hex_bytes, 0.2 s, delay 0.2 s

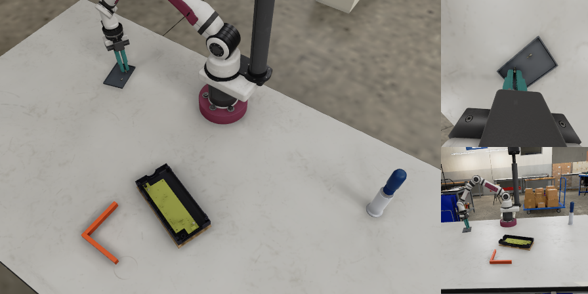R -361 1070 1091, 7 99 -13, -89 0 -45, 6. Camera 1086, 0 83 56, 100 0 0

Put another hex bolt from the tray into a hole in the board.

8237F979180D8067F4FFD
